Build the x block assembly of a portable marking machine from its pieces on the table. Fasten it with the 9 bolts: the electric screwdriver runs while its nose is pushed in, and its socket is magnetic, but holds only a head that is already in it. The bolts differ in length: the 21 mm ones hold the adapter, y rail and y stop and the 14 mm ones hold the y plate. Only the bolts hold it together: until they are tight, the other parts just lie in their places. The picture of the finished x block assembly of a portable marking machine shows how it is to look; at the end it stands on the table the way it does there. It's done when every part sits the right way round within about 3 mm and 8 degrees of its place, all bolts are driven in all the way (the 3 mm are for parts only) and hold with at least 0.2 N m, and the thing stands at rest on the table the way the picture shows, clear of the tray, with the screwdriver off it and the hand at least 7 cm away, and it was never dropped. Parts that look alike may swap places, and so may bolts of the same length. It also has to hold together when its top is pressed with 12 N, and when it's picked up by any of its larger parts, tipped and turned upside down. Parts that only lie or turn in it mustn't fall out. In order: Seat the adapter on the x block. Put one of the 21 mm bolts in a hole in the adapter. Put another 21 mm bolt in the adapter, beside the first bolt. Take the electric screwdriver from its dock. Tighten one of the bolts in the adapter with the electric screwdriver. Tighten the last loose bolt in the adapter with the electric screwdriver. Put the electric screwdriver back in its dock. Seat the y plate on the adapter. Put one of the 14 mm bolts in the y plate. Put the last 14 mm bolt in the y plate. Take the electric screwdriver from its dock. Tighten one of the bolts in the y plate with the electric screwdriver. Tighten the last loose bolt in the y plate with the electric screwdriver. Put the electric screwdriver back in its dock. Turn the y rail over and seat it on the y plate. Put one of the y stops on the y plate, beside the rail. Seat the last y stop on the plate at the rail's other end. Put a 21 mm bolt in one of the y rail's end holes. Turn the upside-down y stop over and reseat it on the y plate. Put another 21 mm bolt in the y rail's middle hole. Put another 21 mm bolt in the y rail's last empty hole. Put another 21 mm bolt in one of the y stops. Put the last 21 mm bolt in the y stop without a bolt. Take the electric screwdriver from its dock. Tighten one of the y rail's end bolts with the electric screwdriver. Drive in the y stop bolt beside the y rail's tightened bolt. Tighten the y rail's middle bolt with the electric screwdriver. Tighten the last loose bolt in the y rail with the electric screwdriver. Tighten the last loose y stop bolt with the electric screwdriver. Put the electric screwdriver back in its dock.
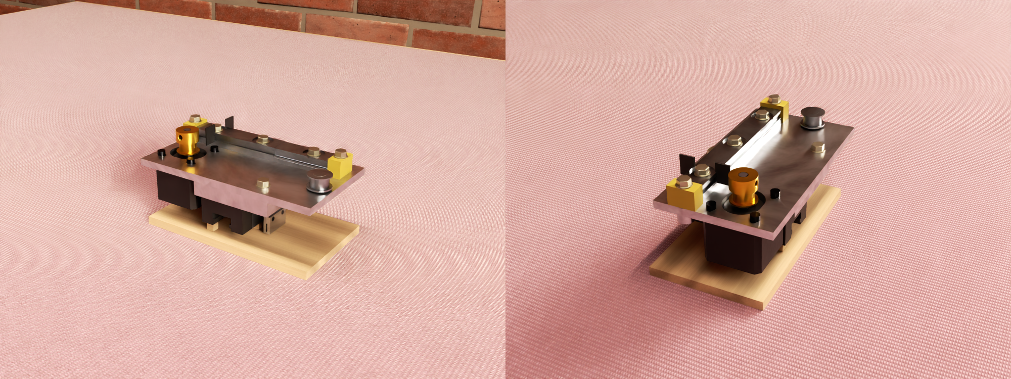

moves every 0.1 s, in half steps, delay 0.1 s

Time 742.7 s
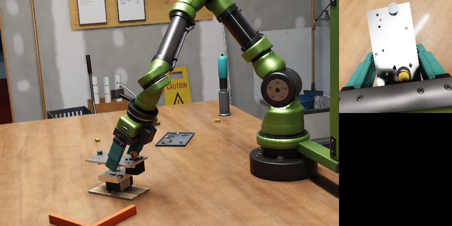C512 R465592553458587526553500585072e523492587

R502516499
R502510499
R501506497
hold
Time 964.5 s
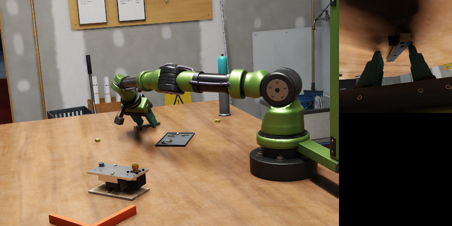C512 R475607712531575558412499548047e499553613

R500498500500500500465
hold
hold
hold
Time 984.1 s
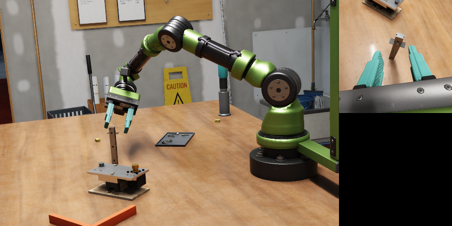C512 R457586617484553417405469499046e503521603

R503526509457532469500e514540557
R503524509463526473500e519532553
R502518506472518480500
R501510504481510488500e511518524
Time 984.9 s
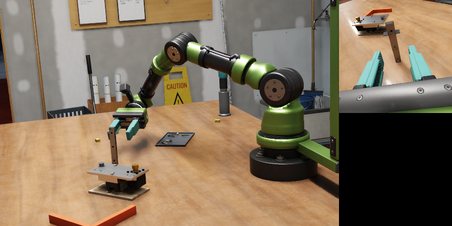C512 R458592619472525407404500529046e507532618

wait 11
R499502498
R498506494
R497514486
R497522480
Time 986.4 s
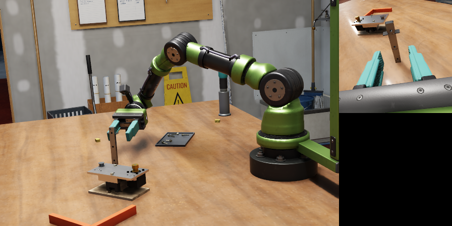C512 R457593618472526408404499529046e506532618

R494528472500498500500
R492528467
R490526467
R492520471
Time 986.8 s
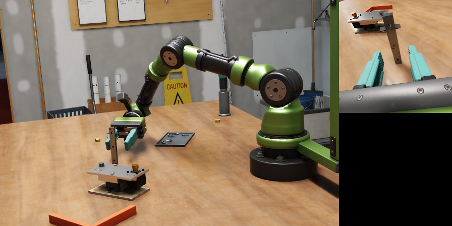C512 R456598612473526407404499528046e504534615

R494512479
R495504487
R497502492
hold
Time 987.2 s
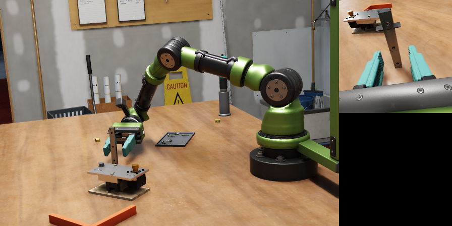C512 R455601608473526407404500528046e502535612

hold
R500500500499498498460
R500500500499498498460
R500500500500500500460
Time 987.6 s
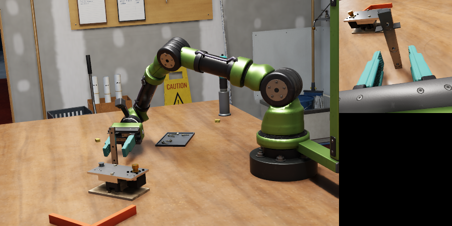C512 R455601608474526407404500527046e501535611

hold
R498500501500500500460
R500500500500500500472
R500500500
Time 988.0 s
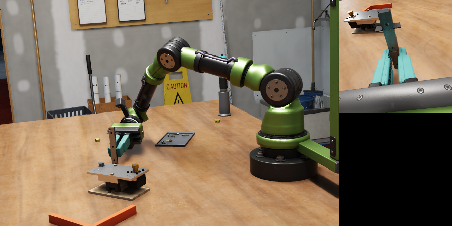C512 R455601608474526407404500527015e501535611

hold
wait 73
R500494500
R500484500
R501470496503500501500
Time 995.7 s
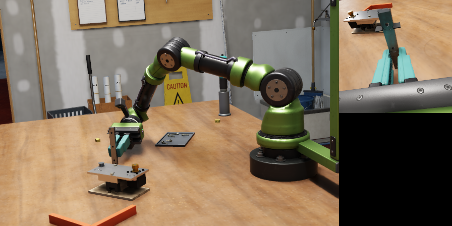C512 R455601608473526407404500528014e501535611

R499460492505498502500
R500454483514492503500
R501454472524488506500
R499462456535484509500
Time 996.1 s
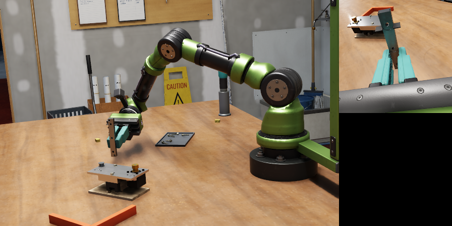C512 R455593606475530408403497526014e502527608

R499476445545478512500
R499484439550474514500
R499488437550472516500e512444392
R498492435552470515500
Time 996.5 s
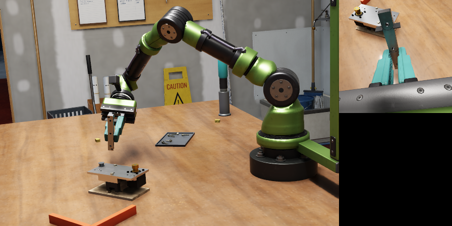C512 R455587595484556418402483508014e503513590

R500494436553470517500
R504496439551468518500
R504498441550466516500
R502498442550466516500
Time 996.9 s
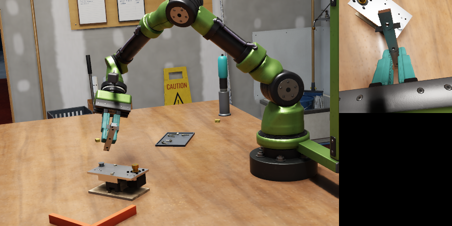C512 R455586582491581443406473478014e510502567

R502498442550464516500
R502500442550464516500
R502500440548462517500e561488421
R502502442548462517500
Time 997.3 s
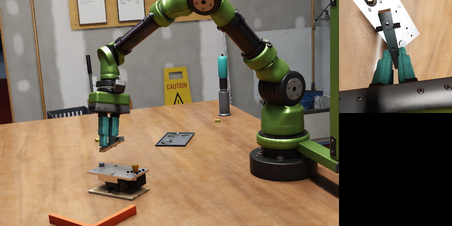C512 R456586569491596474419477445014e522496550

R501506444548464515500
R499512451541470513500
R500518460532476512500
R501520472522484507500
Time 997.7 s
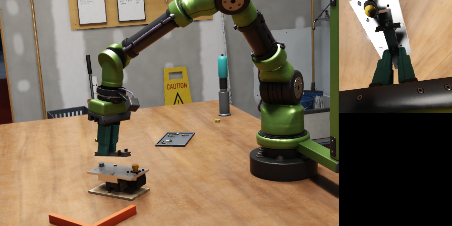C512 R456587557482598504438492422014e534497535

R502522487511490502500
R500520494504496501500
R499516498
R500508500
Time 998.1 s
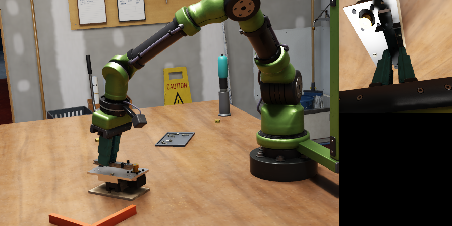C512 R456592554478597513445499416014e536500529

R500502500500500500500
R500500500
hold
hold
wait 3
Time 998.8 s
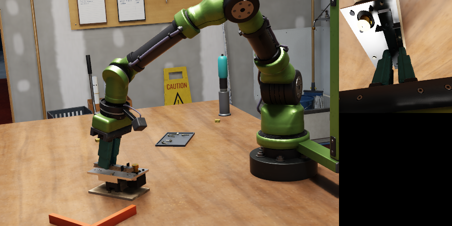C512 R456593554478597513445499416014e535500529

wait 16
R500500500
R501504502502498499500
R501508504502496499500
R501508502
R500508500
R500508500
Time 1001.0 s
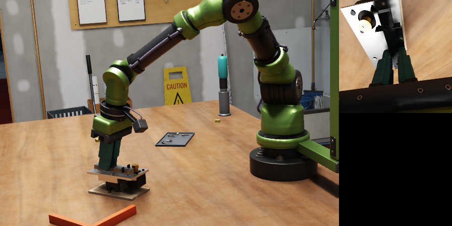C512 R456594554478597514447500415014e535501529

R501506502
R501506502
R500506500
R500506500
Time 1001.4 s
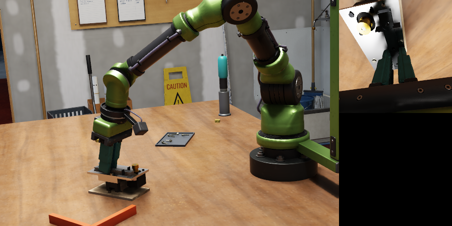C512 R456595554478597514447500415014e534501529

hold
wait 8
Re491478535
hold
hold
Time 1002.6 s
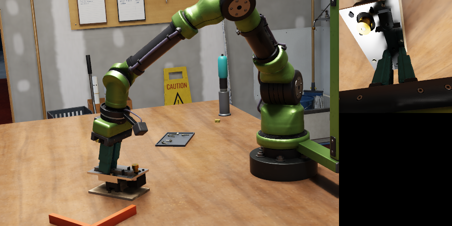C512 R456595554478597514447500415014e534499531

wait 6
R500506500500500500514
R500506500500500500509
hold
R500504500
hold
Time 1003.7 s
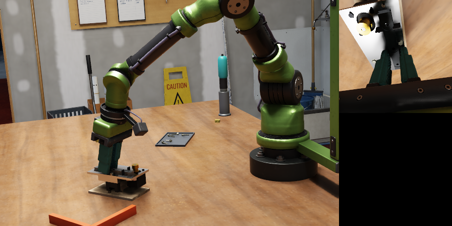C512 R456596554478597514447500415027e533498533

hold
hold
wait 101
R503500501
R503492501
